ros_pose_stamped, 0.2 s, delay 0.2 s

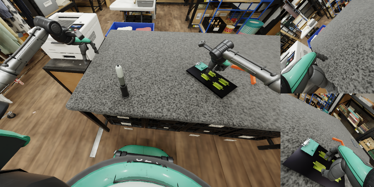R 631 -372 75, 3 -5 -100, 60 -80 5, 34, tips 15 23 124, 24 71 126, 7 71 125, -10 40 66, -21 39 60. L 595 348 162, 0 0 -100, -98 18 0, 95, tips 15 9 124, 23 -101 126, 6 -103 125, -10 -40 66, -21 -39 60. Base. Camera 136 8 509, 55 7 -83, 10 -99 -1
right_pose: {position: {x: 0.6307, y: -0.3720, z: 0.0749}, orientation: {x: 0.948, y: 0.316, z: 0.005, w: 0.026}}
right_gripper: {position: 0.0337}
right_thumb: {thumb_x: 0.0149, thumb_y: 0.0225, thumb_z: 0.1244}
right_index: {index_x: 0.0242, index_y: 0.0711, index_z: 0.1256}
right_middle: {middle_x: 0.0068, middle_y: 0.0714, middle_z: 0.1253}
right_ring: {ring_x: -0.0104, ring_y: 0.0403, ring_z: 0.0658}
right_little: {little_x: -0.0212, little_y: 0.0391, little_z: 0.0595}
left_pose: {position: {x: 0.5946, y: 0.3481, z: 0.1617}, orientation: {x: 0.639, y: -0.769, z: -0.002, w: 0.001}}
left_gripper: {position: 0.0952}
left_thumb: {thumb_x: 0.0150, thumb_y: 0.0087, thumb_z: 0.1241}
left_index: {index_x: 0.0233, index_y: -0.1005, index_z: 0.1260}
left_middle: {middle_x: 0.0062, middle_y: -0.1025, middle_z: 0.1252}
left_ring: {ring_x: -0.0097, ring_y: -0.0402, ring_z: 0.0660}
left_little: {little_x: -0.0213, little_y: -0.0393, little_z: 0.0596}
base: {forward: 0.0000, left: 0.0000, turn_left: 0.000}

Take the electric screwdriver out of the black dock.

right_pose: {position: {x: 0.6311, y: -0.3719, z: 0.0747}, orientation: {x: 0.948, y: 0.317, z: 0.006, w: 0.025}}
right_gripper: {position: 0.0338}
right_thumb: {thumb_x: 0.0151, thumb_y: 0.0226, thumb_z: 0.1243}
right_index: {index_x: 0.0242, index_y: 0.0712, index_z: 0.1256}
right_middle: {middle_x: 0.0068, middle_y: 0.0715, middle_z: 0.1253}
right_ring: {ring_x: -0.0104, ring_y: 0.0405, ring_z: 0.0655}
right_little: {little_x: -0.0210, little_y: 0.0391, little_z: 0.0590}
left_pose: {position: {x: 0.5950, y: 0.3482, z: 0.1614}, orientation: {x: 0.639, y: -0.769, z: -0.002, w: 0.001}}
left_gripper: {position: 0.0953}
left_thumb: {thumb_x: 0.0151, thumb_y: 0.0082, thumb_z: 0.1244}
left_index: {index_x: 0.0234, index_y: -0.1016, index_z: 0.1259}
left_middle: {middle_x: 0.0062, middle_y: -0.1017, middle_z: 0.1260}
left_ring: {ring_x: -0.0098, ring_y: -0.0403, ring_z: 0.0657}
left_little: {little_x: -0.0212, little_y: -0.0393, little_z: 0.0591}
base: {forward: -0.0359, left: -0.0111, turn_left: -0.003}
